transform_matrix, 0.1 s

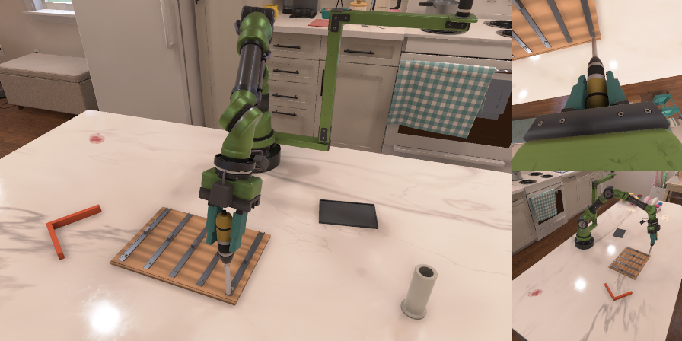R 543 133 169, 33 -5 -94, 8 100 -2, 35. Camera 988 351 632, -79 -28 -54, -33 95 -1
matrix: -0.941 0.083 0.328 0.543 0.070 0.996 -0.050 0.133 -0.331 -0.024 -0.943 0.169; gripper: 0.035

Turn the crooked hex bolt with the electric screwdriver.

matrix: -0.949 0.021 0.316 0.543 0.001 0.998 -0.063 0.139 -0.316 -0.060 -0.947 0.169; gripper: 0.000
